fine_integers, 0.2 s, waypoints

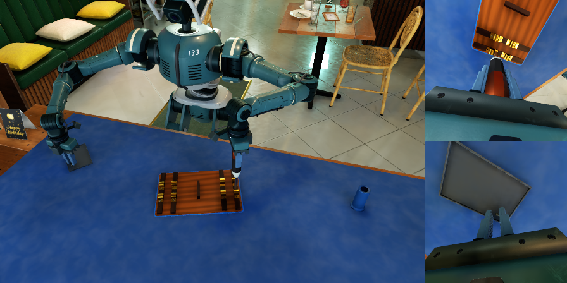R 506 -359 785, -4 0 -100, 2 100 0, 15. L 449 330 925, 0 0 -100, -88 -47 0, 31. Base. Camera 1201 518 1663, -72 -26 -64, -32 95 -3
50584,-35875,78522,-359,-31013,-15,1455,44868,33043,92522,26928,-16135,79,3069,0,0,0

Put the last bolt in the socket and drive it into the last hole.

50561,-35902,78548,-360,-31015,-18,1455,44868,33037,92607,26925,-16139,50,0,5,4,0
